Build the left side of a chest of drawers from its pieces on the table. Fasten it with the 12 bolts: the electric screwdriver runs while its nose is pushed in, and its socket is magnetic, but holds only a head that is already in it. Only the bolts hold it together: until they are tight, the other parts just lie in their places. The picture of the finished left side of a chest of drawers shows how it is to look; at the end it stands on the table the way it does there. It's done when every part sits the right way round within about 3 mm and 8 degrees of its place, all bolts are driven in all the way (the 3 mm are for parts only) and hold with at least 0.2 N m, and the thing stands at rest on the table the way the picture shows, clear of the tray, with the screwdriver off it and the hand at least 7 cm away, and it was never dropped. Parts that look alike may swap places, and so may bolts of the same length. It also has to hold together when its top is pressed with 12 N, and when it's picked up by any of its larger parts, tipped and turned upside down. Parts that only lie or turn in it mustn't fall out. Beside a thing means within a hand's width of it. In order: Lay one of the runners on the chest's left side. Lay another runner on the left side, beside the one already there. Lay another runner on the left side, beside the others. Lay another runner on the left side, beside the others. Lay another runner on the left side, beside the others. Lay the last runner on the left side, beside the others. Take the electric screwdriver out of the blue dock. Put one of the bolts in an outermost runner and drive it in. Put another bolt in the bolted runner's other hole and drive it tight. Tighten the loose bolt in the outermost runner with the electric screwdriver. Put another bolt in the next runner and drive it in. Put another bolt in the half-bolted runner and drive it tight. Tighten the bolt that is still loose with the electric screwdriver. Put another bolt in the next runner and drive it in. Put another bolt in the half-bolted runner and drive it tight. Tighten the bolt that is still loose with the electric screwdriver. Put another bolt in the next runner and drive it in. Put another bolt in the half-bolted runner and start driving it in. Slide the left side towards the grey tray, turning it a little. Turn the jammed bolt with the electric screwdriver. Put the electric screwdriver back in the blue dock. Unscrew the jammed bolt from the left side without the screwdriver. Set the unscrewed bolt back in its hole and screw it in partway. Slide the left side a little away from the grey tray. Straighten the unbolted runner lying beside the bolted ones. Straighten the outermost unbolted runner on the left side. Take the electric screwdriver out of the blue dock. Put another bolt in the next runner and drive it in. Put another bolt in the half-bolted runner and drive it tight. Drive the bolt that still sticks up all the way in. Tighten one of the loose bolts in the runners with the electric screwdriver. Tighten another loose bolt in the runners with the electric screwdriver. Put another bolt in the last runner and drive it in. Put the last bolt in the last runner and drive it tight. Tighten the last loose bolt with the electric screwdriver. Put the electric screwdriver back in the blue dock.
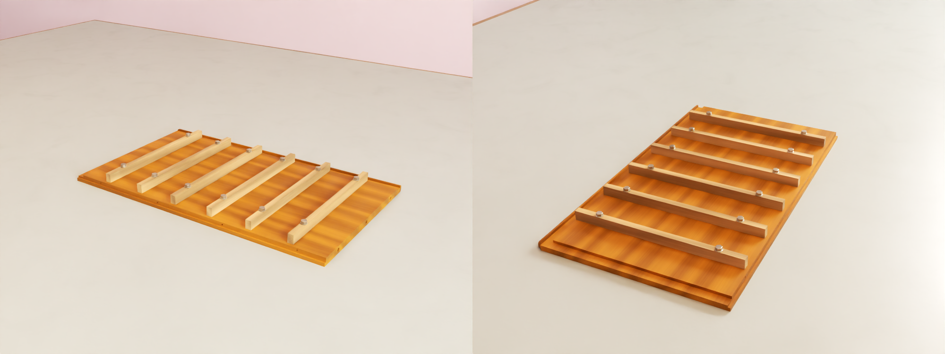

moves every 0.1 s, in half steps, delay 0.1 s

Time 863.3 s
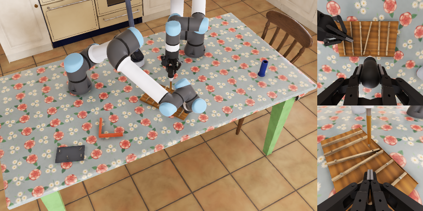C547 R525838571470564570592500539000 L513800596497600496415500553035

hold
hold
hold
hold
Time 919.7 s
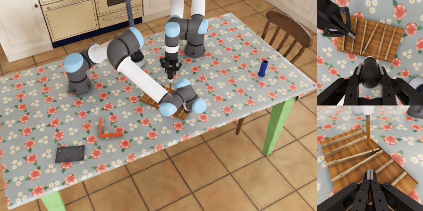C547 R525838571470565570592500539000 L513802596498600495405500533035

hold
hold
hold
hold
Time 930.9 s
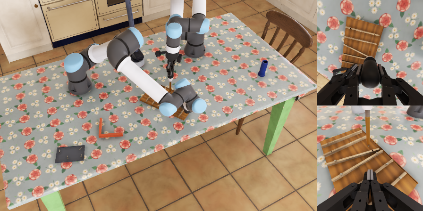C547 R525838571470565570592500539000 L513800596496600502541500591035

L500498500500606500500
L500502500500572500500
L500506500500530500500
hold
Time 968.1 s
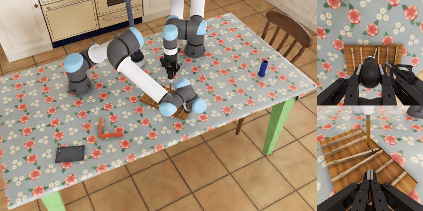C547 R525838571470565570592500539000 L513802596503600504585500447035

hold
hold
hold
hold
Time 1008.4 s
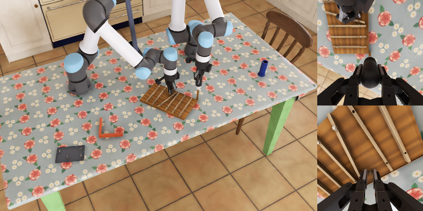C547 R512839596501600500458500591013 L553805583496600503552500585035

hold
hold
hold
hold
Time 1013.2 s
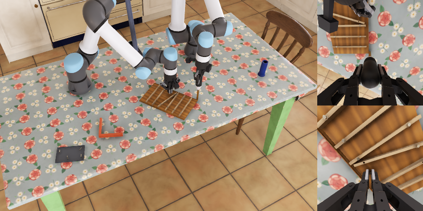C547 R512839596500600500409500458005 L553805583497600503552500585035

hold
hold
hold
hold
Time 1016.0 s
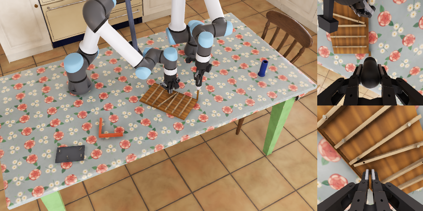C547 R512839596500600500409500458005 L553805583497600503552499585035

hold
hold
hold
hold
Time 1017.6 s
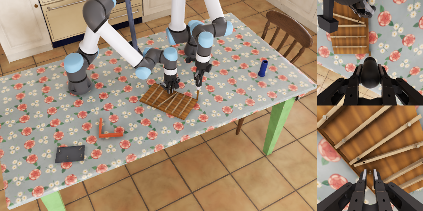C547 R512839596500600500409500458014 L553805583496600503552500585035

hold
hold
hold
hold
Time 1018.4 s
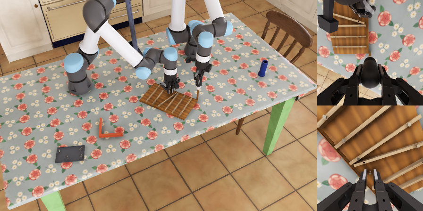C547 R512839596500600500409500458014 L553805583496600503552500585035

hold
hold
hold
hold
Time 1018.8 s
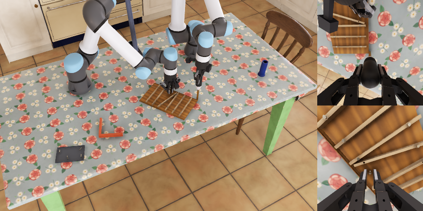C547 R512839596500600500409500458014 L553805583496600503552500585035

hold
hold
hold
hold
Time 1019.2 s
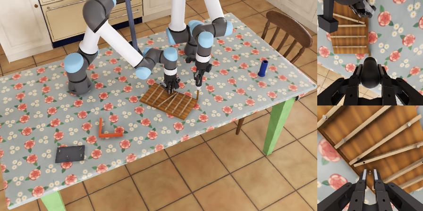C547 R512839596500600500409500458014 L553805583496600503552500585035

hold
hold
hold
hold
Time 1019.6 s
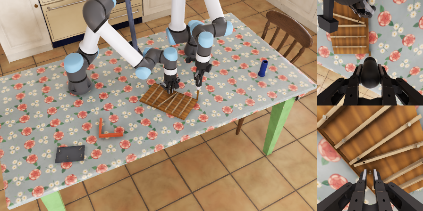C547 R512839596500600500409500458014 L553805583496600503552500585035

hold
hold
hold
hold
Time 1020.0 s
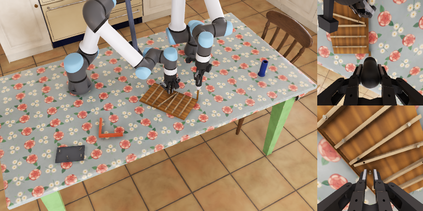C547 R512839596500600500409500458014 L553805583496600503552500585035

hold
hold
hold
hold
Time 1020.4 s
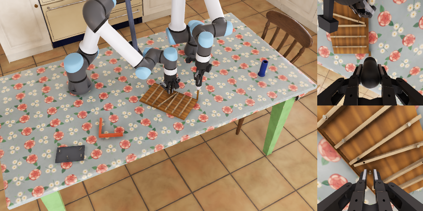C547 R512839596500600500409500458014 L553805583496600503552500585035

hold
hold
hold
hold
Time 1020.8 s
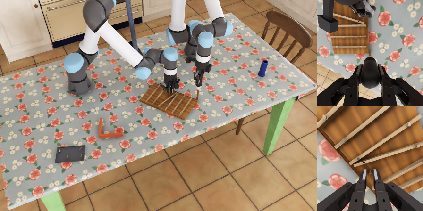C547 R512839596500600500409500458014 L553805583496600503552500585035

hold
hold
hold
hold
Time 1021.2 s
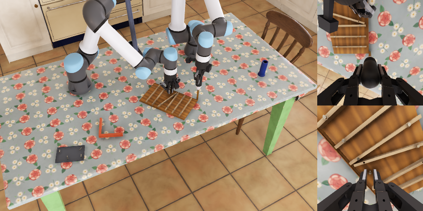C547 R512839596500600500409500458014 L553805583496600503552500585035

hold
hold
hold
hold
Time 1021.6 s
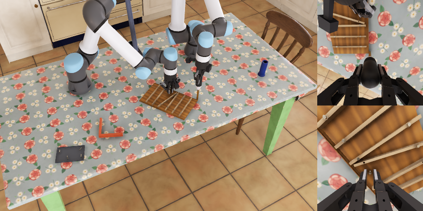C547 R512839596500600500409500458014 L553805583496600503552500585035

hold
hold
hold
hold
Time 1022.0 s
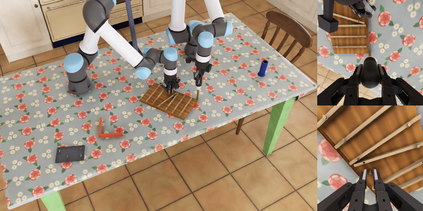C547 R512839596500600500409500458014 L553805583496600503552500585035

hold
hold
hold
hold
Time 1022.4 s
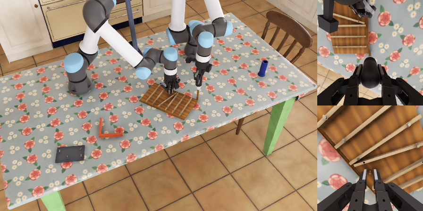C547 R512839596500600500409500458014 L553805583496600503552500585035

hold
hold
hold
hold
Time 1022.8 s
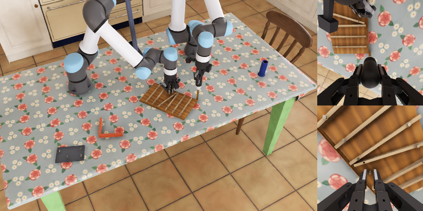C547 R512839596500600500409500458014 L553805583496600503552500585035

hold
hold
hold
hold
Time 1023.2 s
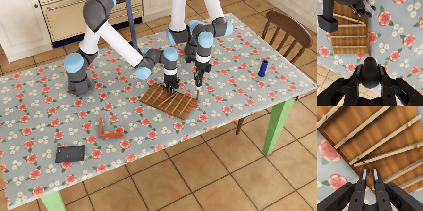C547 R512839596500600500409500458014 L553805583496600503552500585035

hold
hold
hold
hold
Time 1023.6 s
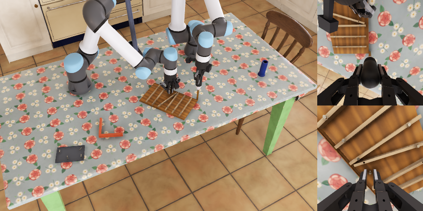C547 R512839596500600500409500458014 L553805583496600503552500585035

hold
hold
hold
hold
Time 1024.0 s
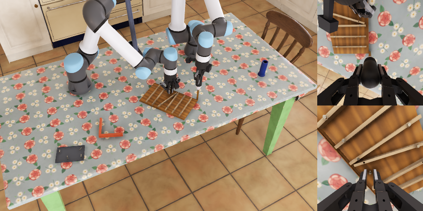C547 R512839596500600500409500458014 L553805583496600503552500585035

hold
R500500500500510500503
R500500500500536500500
R500500500500564500494
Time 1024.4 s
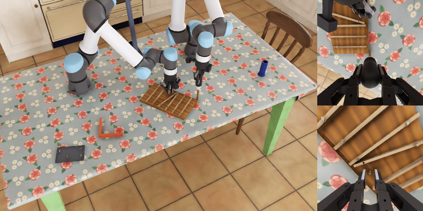C547 R512839596500600500406500465017 L553805583496600503552500585035

R500500500500584500500
R500500500500594500500
R500500500500598500500
R500500500500598500500
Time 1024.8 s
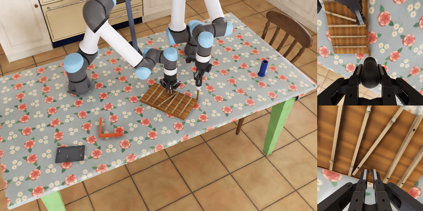C547 R512839596501600500404501529012 L553805583496600503552500585035

R500500500500598500500
R500500500500598500500
R502500501500598500500
R502500501500598500500
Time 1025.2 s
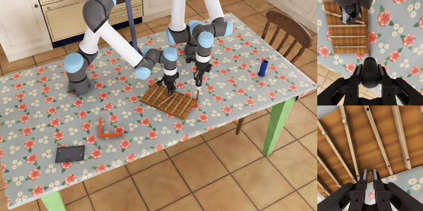C547 R512839596501600500449500586012 L553805583496600503552500585035

R500500500500598500500
R500500500500598500500
R500500500500598500500
R500500500500598500500
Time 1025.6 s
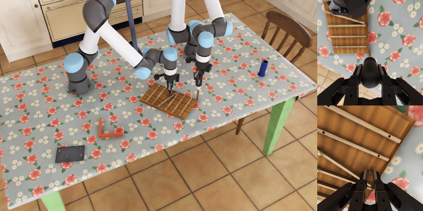C547 R512839596501600500522500598012 L553805583496600503552500585035

R500500500500598500500
R500500500500600500500
R500500500500598500500
R500500500500598500500
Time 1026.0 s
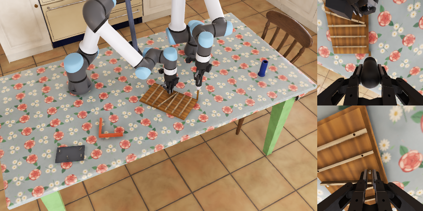C547 R512839596501600499583500556012 L553805583496600503552500585035

R500500500500598500500
R500500500500598500500
R500500500500596500500
R500500500500592500500
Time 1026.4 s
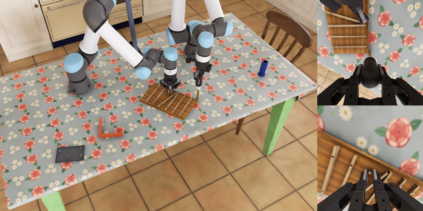C547 R512839596500600499599500485012 L553805583496600503552500585035

R500500500500582500500
R500500500500562500500
R500500500500532500500
hold
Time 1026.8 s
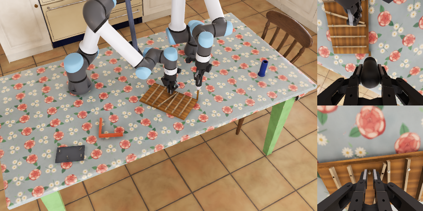C547 R512840596500600499577500436012 L553805583496600503552500585035

hold
R498500499500498500488
hold
hold
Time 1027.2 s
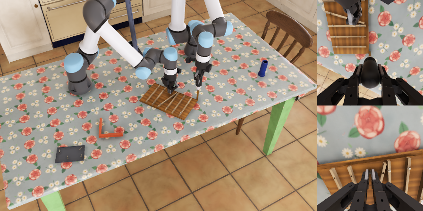C547 R512840596500600499577500436005 L553805583496600503552500585035

hold
hold
hold
hold
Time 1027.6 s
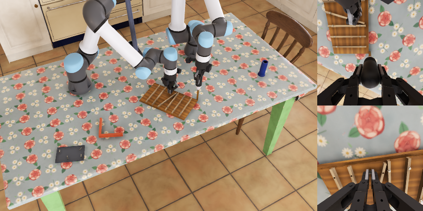C547 R512840596500600499577500436004 L553805583496600503552500585035

hold
hold
hold
hold
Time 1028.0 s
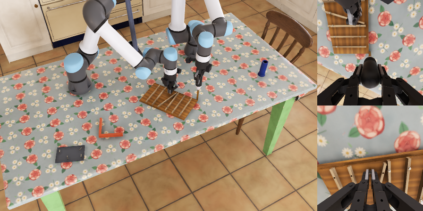C547 R512840596500600500577500436004 L553805583496600503552500585035

hold
hold
hold
R502498501500490500500
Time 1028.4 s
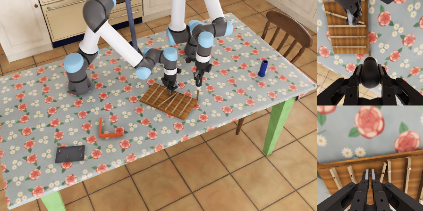C547 R512840596500600500577500436004 L553805583496600503552500585035

R500498500500464500500
R500498500498436499500
R500498500500414500500
R500500500500404500500
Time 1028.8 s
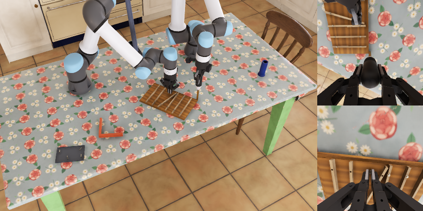C547 R512839596500600499594499466005 L553805583496600503552500585035

R500500500500400500500
R500500500500400500500
R500500500500400500500
R500500500500400500500
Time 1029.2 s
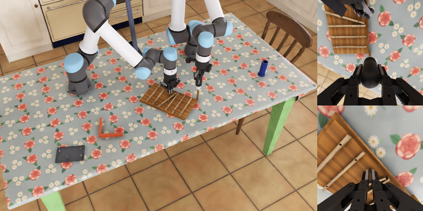C547 R512839596501600499592500540004 L553805583496600503552500585035

R500500500500400500500
R500500500500400500500
R500500500500400500500
R502500501500400500500
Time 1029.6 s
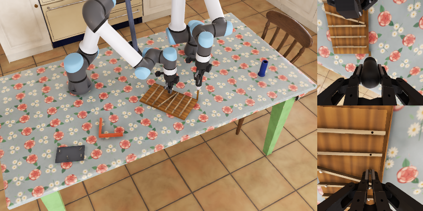C547 R512839596502600499539500592005 L553805583496600503552500585035

R500500500500400500500
R500500500500400500500
R500500500499400502500
R499500502499400502500
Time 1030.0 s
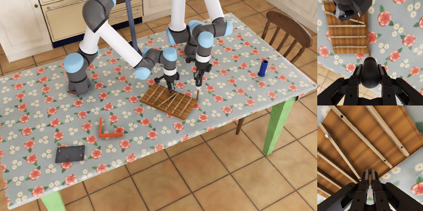C547 R512839596502600500465500594005 L553805583496600503552500585035

R499500502500400500500
R500500500500400500500
R500500500500402500500
R500500500500400500500
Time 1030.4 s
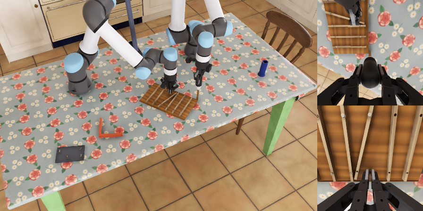C547 R512839596501600500410500544005 L553805583496600503552499585035

R500500500500400500500
R500500500500400500500
R500500500500400500500
R500500500500406500500
